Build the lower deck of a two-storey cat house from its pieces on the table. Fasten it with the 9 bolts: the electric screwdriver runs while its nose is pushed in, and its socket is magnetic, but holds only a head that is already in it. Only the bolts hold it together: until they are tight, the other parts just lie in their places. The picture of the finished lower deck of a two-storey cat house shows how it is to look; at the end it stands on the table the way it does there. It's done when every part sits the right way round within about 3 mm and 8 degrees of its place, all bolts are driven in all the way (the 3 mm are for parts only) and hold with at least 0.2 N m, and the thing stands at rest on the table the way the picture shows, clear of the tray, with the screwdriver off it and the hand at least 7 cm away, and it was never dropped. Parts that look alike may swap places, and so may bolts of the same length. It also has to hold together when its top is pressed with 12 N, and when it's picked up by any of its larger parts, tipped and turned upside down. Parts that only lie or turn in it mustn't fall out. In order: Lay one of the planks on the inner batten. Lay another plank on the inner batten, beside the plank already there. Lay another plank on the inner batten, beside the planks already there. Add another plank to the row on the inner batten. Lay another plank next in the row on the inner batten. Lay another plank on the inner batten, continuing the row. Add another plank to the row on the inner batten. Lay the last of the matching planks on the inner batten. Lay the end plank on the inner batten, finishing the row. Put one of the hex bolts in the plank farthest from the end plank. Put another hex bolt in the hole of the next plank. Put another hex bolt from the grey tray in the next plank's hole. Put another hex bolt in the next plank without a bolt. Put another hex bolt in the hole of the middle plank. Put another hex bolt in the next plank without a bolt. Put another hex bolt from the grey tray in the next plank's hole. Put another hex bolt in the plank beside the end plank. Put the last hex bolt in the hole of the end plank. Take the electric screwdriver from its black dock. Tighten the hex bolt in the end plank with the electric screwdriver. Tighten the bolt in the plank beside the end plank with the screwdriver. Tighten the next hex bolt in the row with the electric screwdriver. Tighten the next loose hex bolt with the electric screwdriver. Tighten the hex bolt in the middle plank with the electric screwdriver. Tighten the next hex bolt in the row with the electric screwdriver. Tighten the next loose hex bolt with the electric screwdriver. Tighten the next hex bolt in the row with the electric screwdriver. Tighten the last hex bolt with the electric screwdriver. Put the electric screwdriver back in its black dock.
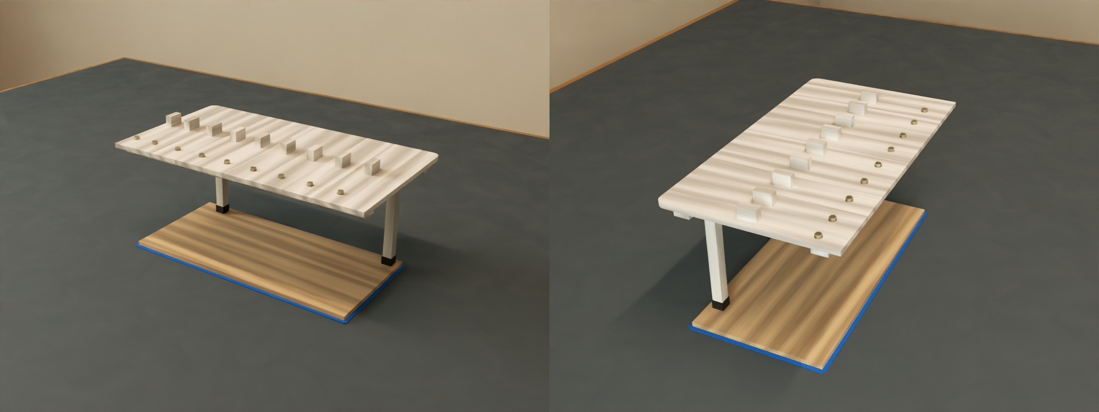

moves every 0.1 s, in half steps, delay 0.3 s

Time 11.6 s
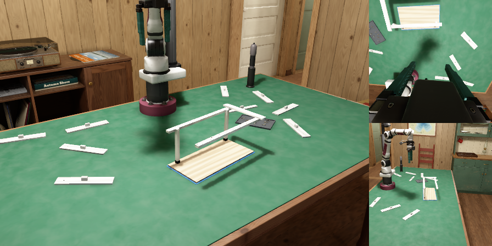C524 R476549515501600500418501442080

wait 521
R494508499500506500500
R482524498500518500500
R465542496500534500500
R449560494500550500500
R439572493500560500460
R435576491500564502460
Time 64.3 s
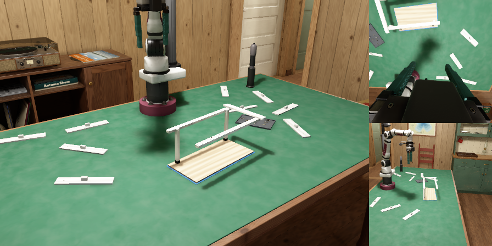C524 R473553514501600501414501450080

R433576491500566502460
R433578491498568502460
R433578491498568502465
R434578489500566502500
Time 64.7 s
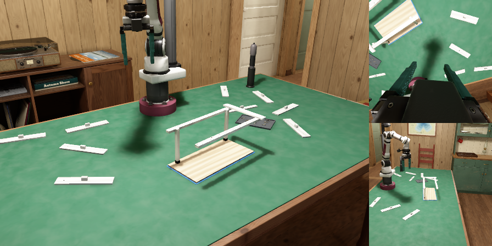C524 R461568513501600501400501490066

R434576489500566502500
R435576491498566502500
R435578493498566502500
R435576493498566502500
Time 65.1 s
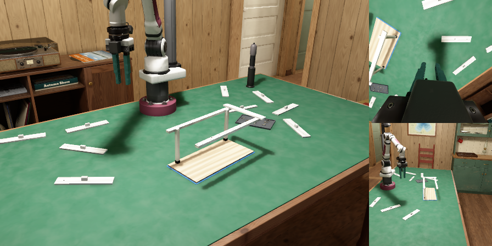C524 R447584511501600501407501538024

R437576493498568502500
R437576491498568502500
R439576491500566502500
R441574491500566502500
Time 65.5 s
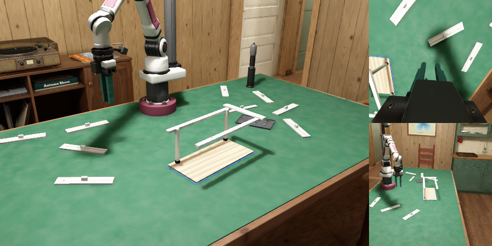C524 R434600510501600501435500576024

R441574491498566502500
R438574489498566504500
R443572490498562504500
R451566493498554502500
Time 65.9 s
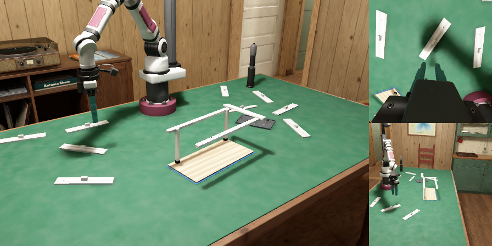C524 R421616508502600501478499598024

R465554496498538502500
R483544496498518502500
R496530496
hold
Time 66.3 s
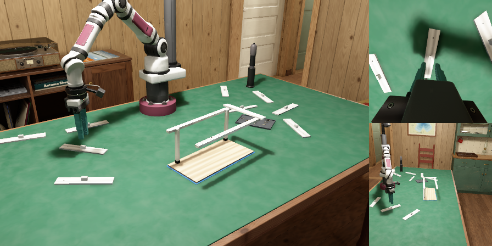C524 R410631507501600501522499598024

hold
hold
hold
hold
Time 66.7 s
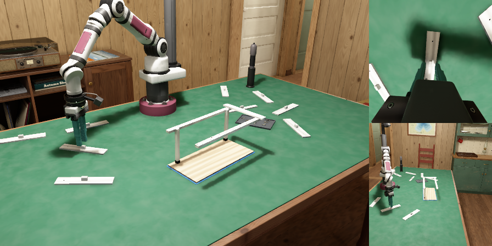C524 R409635506501600500524500597024

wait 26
R500506500
R500514500
R500520502
R500522502
R500518500
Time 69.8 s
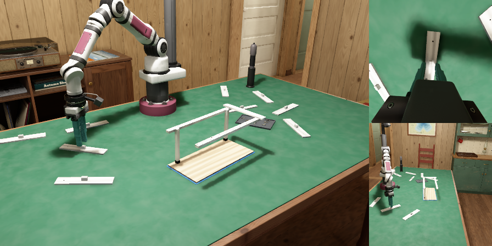C524 R409636506500600500524500597024

hold
R500502500
R500500500500500500476
hold
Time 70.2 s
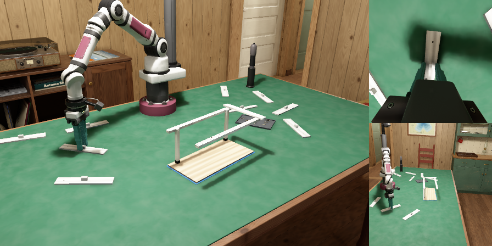C524 R409640506500600500524500597024

hold
hold
hold
hold
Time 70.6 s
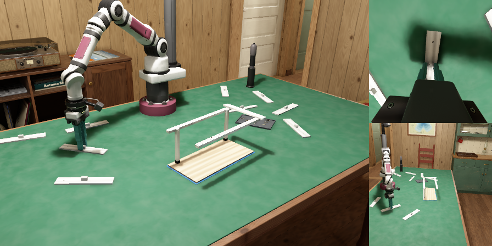C524 R409640506500600500524500597008

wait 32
R502492500
R504474502
R516456502500490500500
R549448503500472500500
R579448503502458498500
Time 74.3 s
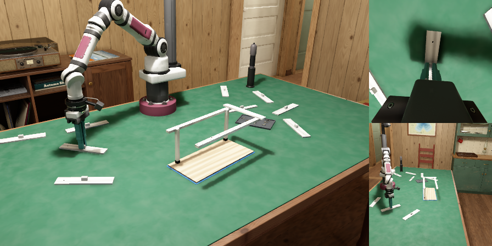C524 R410637506500600500524500597007

R595448504502450498500
R599448505502446498500
R601448505502446498500
R601448505502446498500
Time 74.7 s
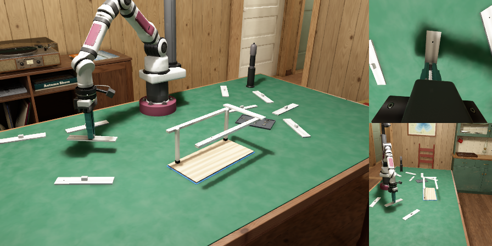C524 R421628507500600500503500600007

R603450507502446498500
R603450507502444498500
R601452505502444498500
R603452505502444498500
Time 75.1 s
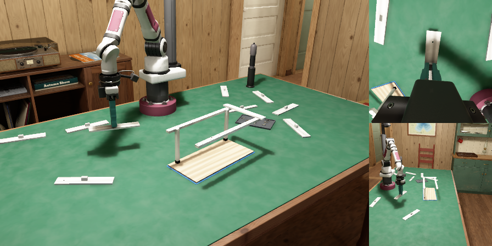C524 R441617508499600500464500593007

R605452504502446498500
R605454504502446496500
R603456503502444496500
R605458502502442498500
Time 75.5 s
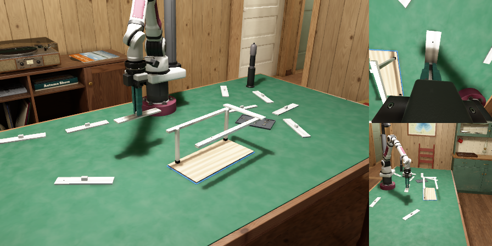C524 R462607509499600500431499572007

R607462504502442498500
R607468506502442498500
R609472506502442498500
R613478504502440498500
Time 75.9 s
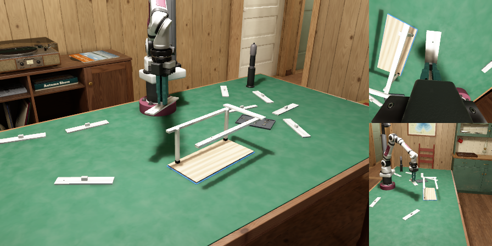C524 R484598509499600500408499540007

R613490504500440498500
R613500506500440496500
R615510505500440496500
R613518506500440498500
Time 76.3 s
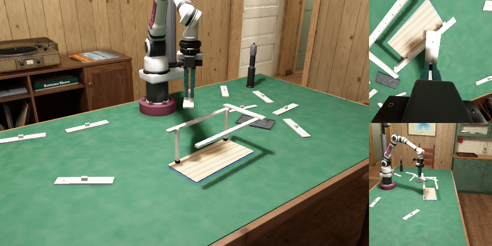C524 R509592510499600501400499494007

R611526504500440498500
R601534505500444498500
R589538502500454496500
R567538503500466496500
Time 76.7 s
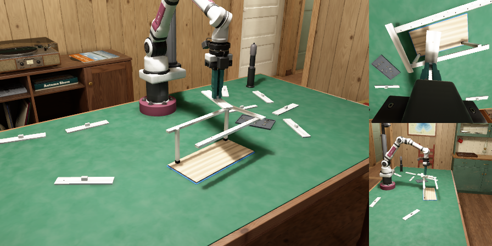C524 R532595511499600501412499453007

R536538500500482498500
R512532499
R502518500500498498500
hold
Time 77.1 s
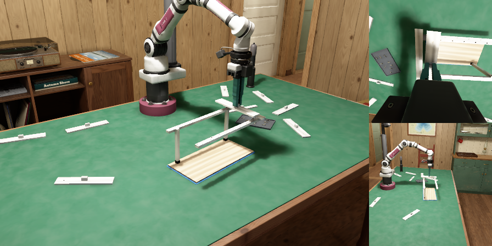C524 R545603512499600501426500433007

hold
R500500500
hold
hold
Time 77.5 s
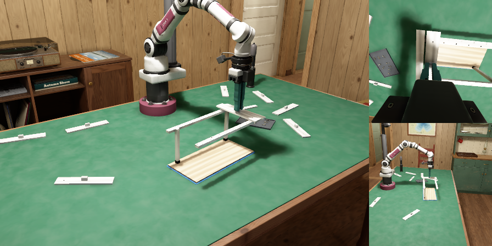C524 R546605512500600500427500432007

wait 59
R500498500500500496500
R498498500497502492500
hold
R500502500
R502504502
hold
R502504500
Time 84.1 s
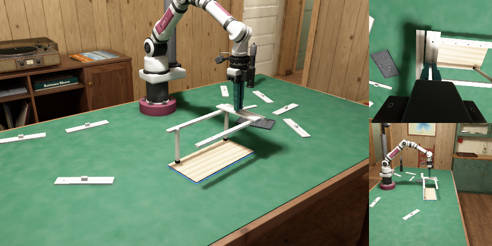C524 R545605512504600499426502433007

R502504500
R500506500
R500508502
hold
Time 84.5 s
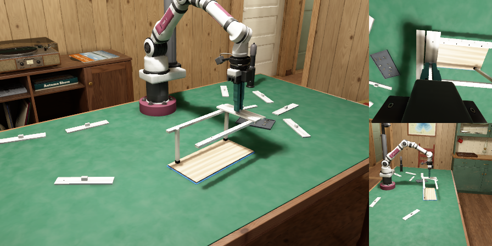C524 R546606512504600499426502433007

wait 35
R500506500
R500502500
R500500500502500498500
hold
hold
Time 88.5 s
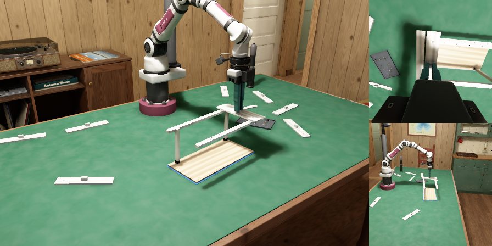C524 R546606512504600499426502433007

hold
R500502500
R500506500
hold
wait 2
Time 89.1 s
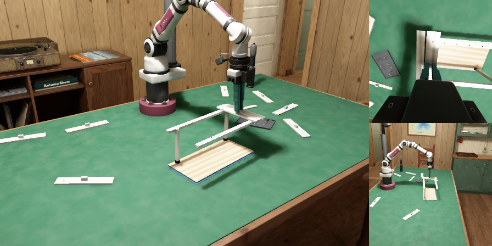C524 R546606512504600500426503433007

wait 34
R500502500
R500498500502498500500
hold
R500500502
R500502502
R500502500
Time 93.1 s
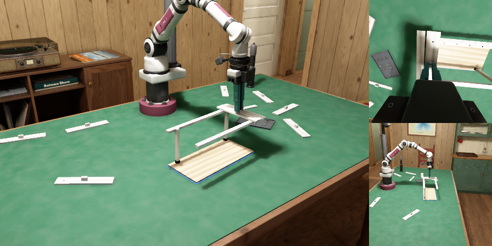C524 R546606512505600500427504432007

R498504500
R498506500
hold
hold
hold
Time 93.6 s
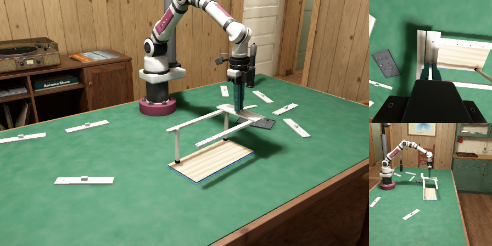C524 R546606512505600500427504432007

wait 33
R498502500
R498500500502500500500
hold
R500500500
hold
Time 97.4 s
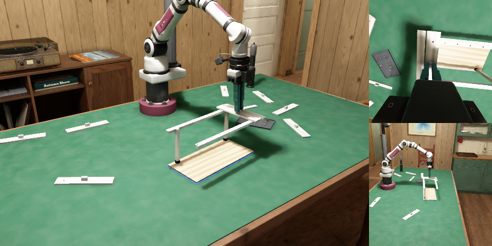C524 R546606512505600500427504432007

R500502500
R500504500
R500506502
hold
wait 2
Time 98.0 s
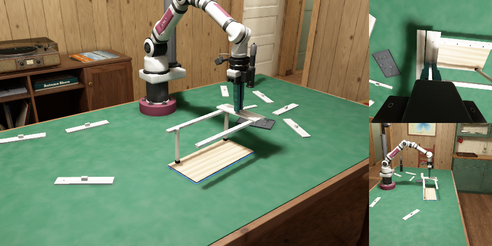C524 R546606512505600501427504432007

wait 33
R500504500
R500500500
R500498500502500500500
hold
R500500500
R500502500
R500504500
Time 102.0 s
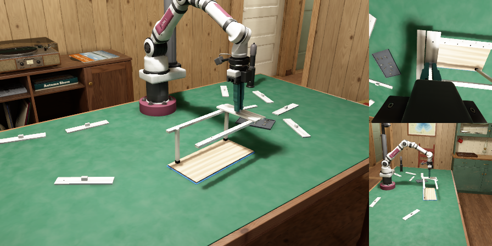C524 R546606512505600501427505432007

R500506500
hold
hold
R500506500
hold
